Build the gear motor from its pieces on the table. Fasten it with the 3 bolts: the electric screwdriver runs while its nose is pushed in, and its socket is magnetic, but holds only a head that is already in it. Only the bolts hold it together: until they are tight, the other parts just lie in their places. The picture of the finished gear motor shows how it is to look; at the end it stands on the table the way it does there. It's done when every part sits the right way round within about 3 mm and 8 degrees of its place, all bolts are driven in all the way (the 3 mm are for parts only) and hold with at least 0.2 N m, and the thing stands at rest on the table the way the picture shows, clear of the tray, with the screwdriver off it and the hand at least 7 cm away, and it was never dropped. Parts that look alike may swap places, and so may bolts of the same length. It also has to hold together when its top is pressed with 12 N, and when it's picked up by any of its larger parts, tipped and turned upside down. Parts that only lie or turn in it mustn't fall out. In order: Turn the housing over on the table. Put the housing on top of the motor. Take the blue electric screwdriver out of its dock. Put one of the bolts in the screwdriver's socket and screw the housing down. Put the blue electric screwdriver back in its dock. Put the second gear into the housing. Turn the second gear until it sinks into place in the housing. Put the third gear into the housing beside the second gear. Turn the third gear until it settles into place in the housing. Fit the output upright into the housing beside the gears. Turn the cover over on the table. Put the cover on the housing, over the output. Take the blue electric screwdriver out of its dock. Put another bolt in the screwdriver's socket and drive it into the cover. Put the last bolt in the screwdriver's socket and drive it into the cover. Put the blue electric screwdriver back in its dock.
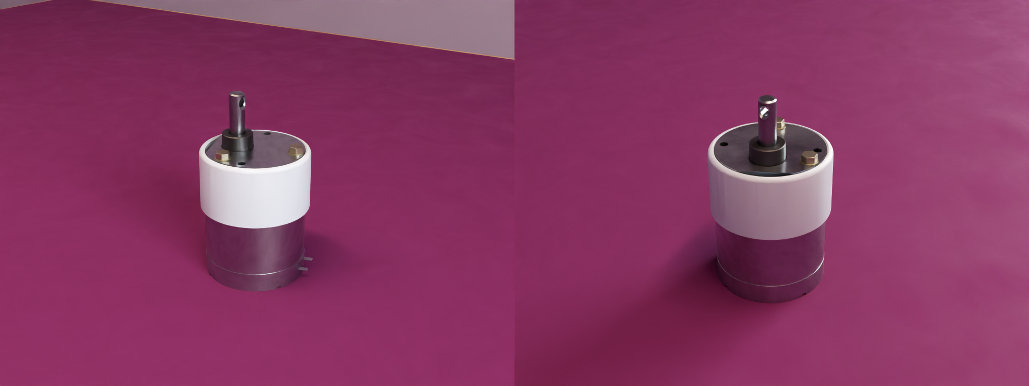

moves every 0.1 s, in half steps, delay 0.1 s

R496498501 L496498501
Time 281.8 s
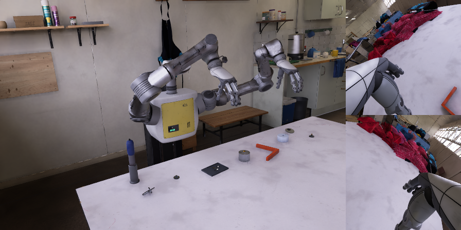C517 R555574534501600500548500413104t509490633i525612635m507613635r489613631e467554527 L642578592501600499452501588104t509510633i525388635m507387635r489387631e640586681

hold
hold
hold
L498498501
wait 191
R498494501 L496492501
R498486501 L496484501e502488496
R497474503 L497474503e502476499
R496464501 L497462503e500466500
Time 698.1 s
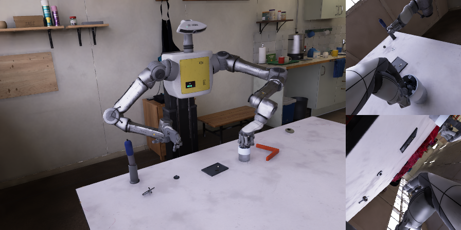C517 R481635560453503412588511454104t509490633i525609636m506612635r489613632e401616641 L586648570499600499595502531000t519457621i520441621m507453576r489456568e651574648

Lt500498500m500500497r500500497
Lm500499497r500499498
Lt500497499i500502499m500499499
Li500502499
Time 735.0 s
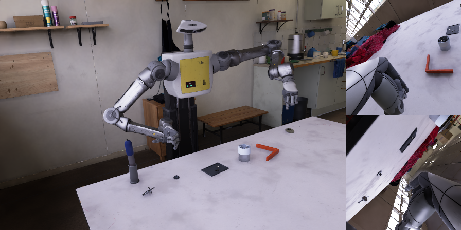C517 R481634561453503412588511454073t509490633i517611635m506547581r489544571e402616641 L658613621500600499506501600000t523452587i519449634m506453580r489457571e673537729

L514490514500496500500
hold
hold
hold
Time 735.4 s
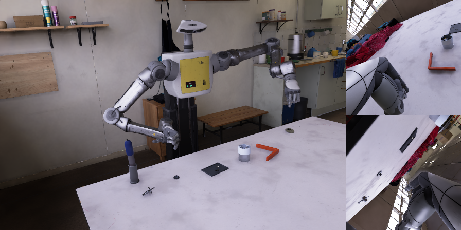C517 R481634560453503412588511454073t509490633i517611635m506547581r489544571e402616641 L662611624500600499504501600000t523452587i519449634m506453580r489457571e672534733

hold
L498498501
B500505500
B502518500
B503534500
B504544501
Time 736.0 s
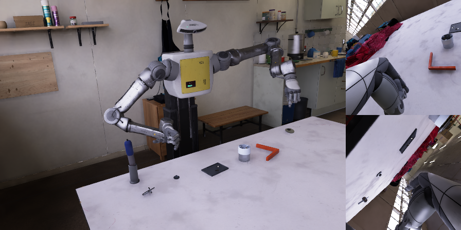C517 R482635561453503412588511454073t509490633i517611635m506547581r489544571e404616642 L663610624501600499504501600000t523452587i519449634m506453580r489457571e674534734

B503543501
B502532501
B501516500
hold
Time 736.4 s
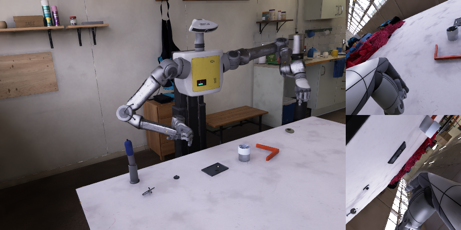C517 R501634569453502412588512454073t509490633i517611635m506547581r489544571e419616648 L681612632499600499504501600000t523452587i519449634m506453580r489457571e689534740

hold
hold
hold
hold
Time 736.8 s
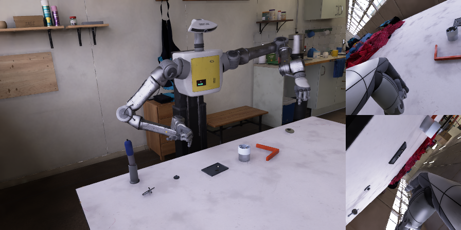C517 R499635568453503412588511454073t509490633i517611635m506547581r489544571e420616649 L679611631501600499504501600000t523452587i519449634m506453580r489457571e690534740

hold
hold
hold
hold
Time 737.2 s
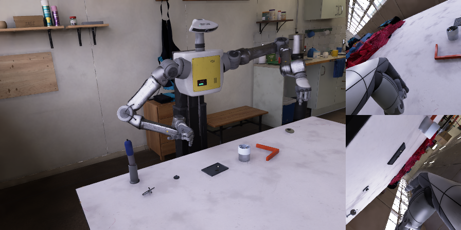C517 R500634568453503412588511454073t509490633i517611635m506547581r489544571e420616649 L681611632500600499504501600000t523452587i519449634m506453580r489457571e690534741

hold
hold
hold
hold
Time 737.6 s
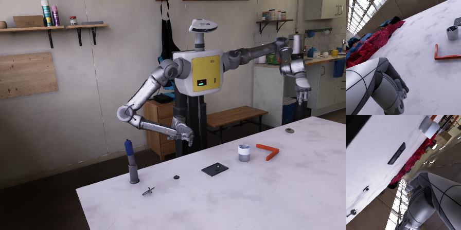C517 R500635568453503412588511454073t509490633i517611635m506547581r489544571e420616649 L680611632500600499504501600000t523452587i519449634m506453580r489457571e690534741

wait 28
Rt500501500i499500500
R499500496503502497500
R498502488509506495500t501504501i500498501
R497504477517510492500t500505501i500496501
R495506468523512487500t500513503i500488503m500500497r500500498
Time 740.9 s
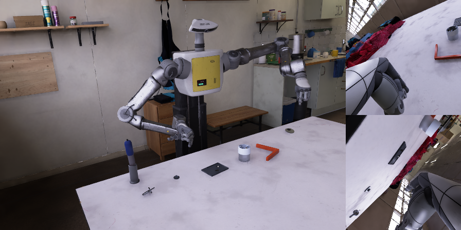C517 R500635566451507413587511452070t509492633i516610635m506547581r489544571e421617648 L680611632500600499504501600000t523452587i519449634m506453580r489457571e690534741

R492510458529516482500t501526502i501475504r500500497
R491512451535520480500t500527501i501475503m500500496r500500497
R493512447535520477500t501532498i502469500m501500497r500500497
R493512447537520476500t499520497i501480498m501500497r500500497e527506450
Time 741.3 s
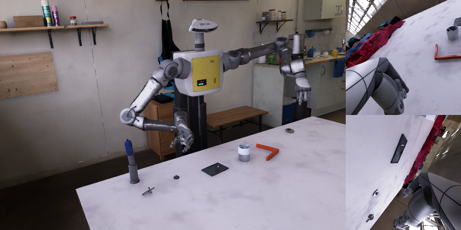C517 R498639557444532424582512444031t513518636i517584639m506547577r489544568e426620644 L680611632500600499504501600000t523452587i519449634m506453580r489457571e690534741

R490510446536520474500t500519494i502481493m500500497r500500497
R489510445533520474500t498508496i501493495m500500497r500501497
R489510445531520472500t498510494i501491493m500500497r500501497
R489512445531520472500t498504497i500499498m500500497r500501497
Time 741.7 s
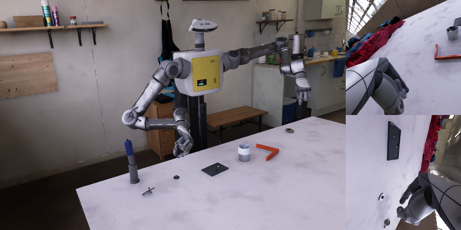C517 R496643546442558443576512436000t517539631i519563633m507547573r489544564e431621634 L680611632500600499504501600000t523452587i519449634m506453580r489457571e690534741

R487512446532520469500t497505496i500497498m500500497r500501497
R486510447532520469500t496477500i498516493m500498505r500498507
R486510447529520469500t498484494i498517493r500497508
R486512444526520469500t497481499i499510494m500501509r500499509
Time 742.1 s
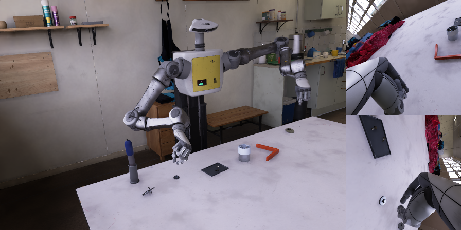C517 R494647536450580467568513428006t516533629i518566627m507546573r489544565e435620625 L680611632500600499504501600000t523452587i519449634m506453580r489457571e690534741

R485514446525520467500t498484500
R485516446524520466500t498490500i500496500
R485518446524520466500t500499495i500496500
R484518448524520466500t502508494
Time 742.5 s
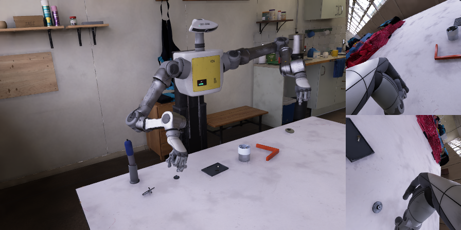C517 R492651525468594490560512421028t513515627i518572624m507547580r489544572e440619618 L680611632500600499504501600000t523452587i519449634m506453580r489457571e690534741

R485522453521520465500t502510497i500497500
R487524459518520465500t502511499
R488526466515518470500t502511500i500499500
R490524475511514476500t500503499i501496498r500500499
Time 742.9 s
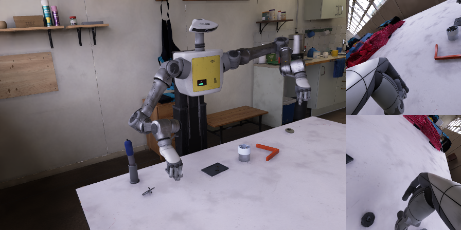C517 R490657516492599508551512415015t516527622i518569624m507547580r489544572e444618612 L680611632500600499504501600000t523452587i519449634m506453580r489457571e690534741

R493518485506510482500t500509497i502489495m500500497r500500497
R494510492504506489500t501514495i503483492
R496504498t501512497i502489495m500500496r500500497
Rt499497502i498510504m499500502r500500502
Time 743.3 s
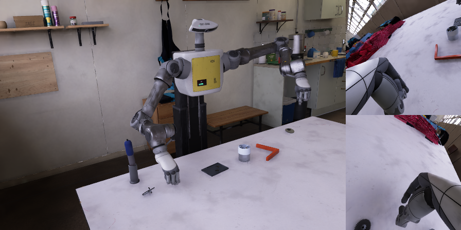C517 R489661513504599514547511412000t518539619i520556618m507547577r489544569e447619610 L680611632500600499504501600000t523452587i519449634m506453580r489457571e690534741

hold
hold
hold
Rm500500501
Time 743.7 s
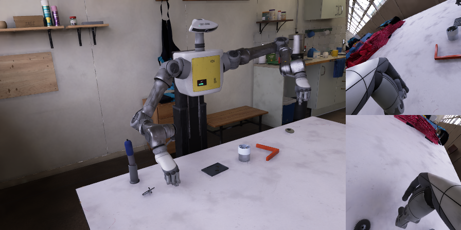C517 R489661513503599514547511412008t517533622i518568623m506547580r489544571e447619610 L680611632500600499504501600000t523452587i519449634m506453580r489457571e690534741

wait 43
R500498503500502500500
R499498511497504500500
R497496525496508501500
R495492548491512502500
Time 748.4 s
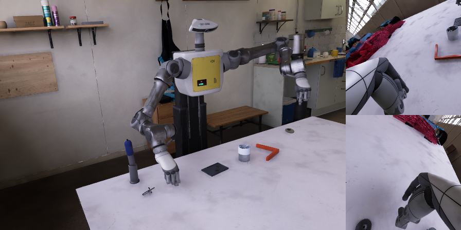C517 R489661514503599513545510411009t517533622i518569623m506547580r489544571e447619611 L680611632500600499504501600000t523452587i519449634m506453580r489457571e690534741

R496486565487518503500
R495486576487520503500
R495488573488520504500
R498494555493516503500
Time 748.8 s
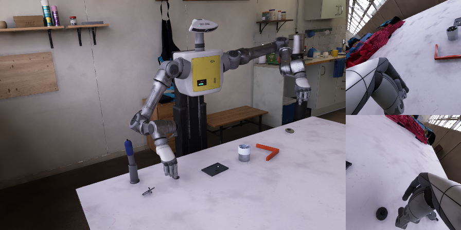C517 R488658527502600503534502406009t517533622i518569623m506547580r489544571e443625625 L680611632500600499504501600000t523452587i519449634m506453580r489457571e690534741

R499498534496510501500
R500500516498504501500
hold
hold
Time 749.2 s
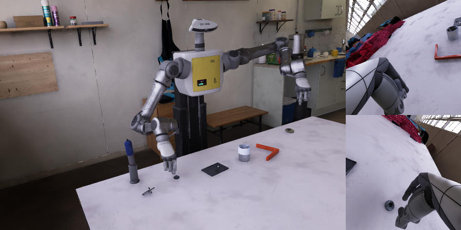C517 R488658533501600500528499404009t517533622i518569623m506547580r489544571e442629633 L680611632500600499504501600000t523452587i519449634m506453580r489457571e690534741

hold
hold
R498498501
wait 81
R503502503
R508506504
R516512507
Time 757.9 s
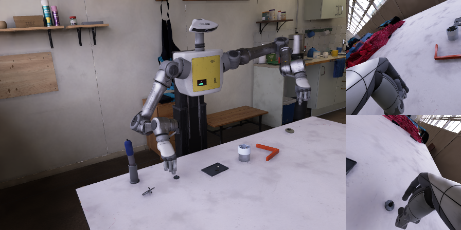C517 R488658533501600500528500404009t517533622i518569623m506547580r489544571e442629633 L680611632500600499504501600000t523452587i519449634m506453580r489457571e690534741

R522518508
R518520506
R510518502
R503514503
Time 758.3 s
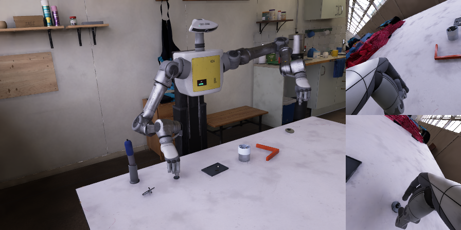C517 R492661534501600500528500404009t517533622i518569623m506547580r489544571e445631634 L680611632500600499504501600000t523452587i519449634m506453580r489457571e690534741

R498512501
hold
R498502501
hold
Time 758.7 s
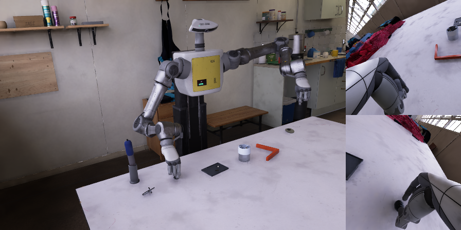C517 R492664534501600500528500404009t517533622i518569623m506547580r489544571e446632635 L680611632500600499504501600000t523452587i519449634m506453580r489457571e690534741

Rt500503500i500496500
Rt501504500
Ri501495500
Ri500497499m500500499
Rt500505499i501495498m500500497r500500498
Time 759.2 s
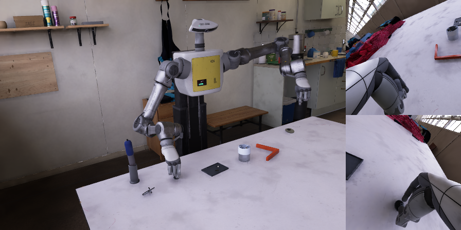C517 R492664534501600500528500404004t517536622i518566624m507547580r489544571e446632635 L680611632500600499504501600000t523452587i519449634m506453580r489457571e690534741

Rt500507498i501493497m500500496r500500497
Rt500506498r500500497
Rt500505499i501495499m500500497r500500497
Rt500505499m500500497r500500497
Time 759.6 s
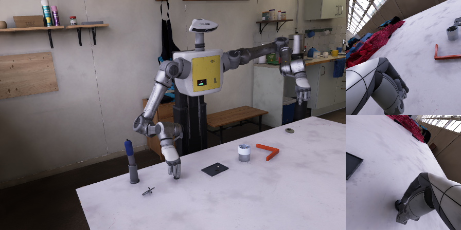C517 R492664534501600500528500404000t518541621i519561622m507547576r489544568e446632635 L680611632500600499504501600000t523452587i519449634m506453580r489457571e690534741

Ri501495498m500500497r500500497
Rt500506498i500494498m500500497r500501497
Ri501494498m500500497r500501497
Rm500500497r500501497
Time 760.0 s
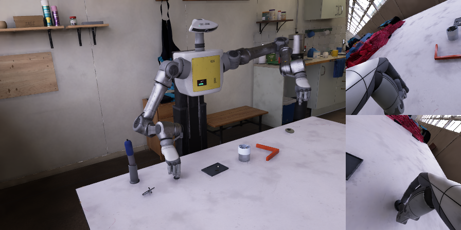C517 R492664534501600500528500404000t518541622i519560622m507547573r489544565e446632635 L680611632500600499504501600000t523452587i519449634m506453580r489457571e690534741

R498498501t500507498m500500497r500501497
R498496501t501507498m500501497
R498494501t500506497r500501498
R498490501t501507497i501493497m500501499r500501499
